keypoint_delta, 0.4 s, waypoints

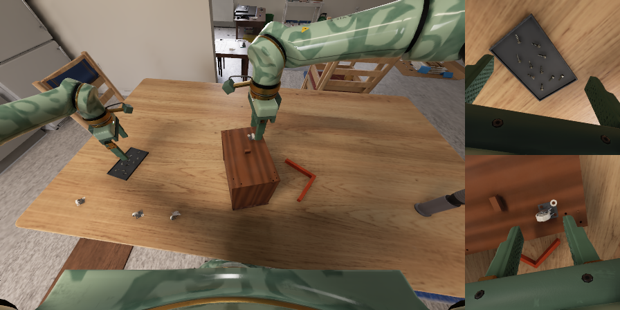R 73 336 341, -1 100 0, -13 0 99, 48. L -414 456 377, 0 100 0, 38 0 -93, 108. Base. Head 0 54. Camera 564, 0 81 59, 100 0 0

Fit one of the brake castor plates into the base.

R501511501499500506500500494 L500500500 B500500500 E500499
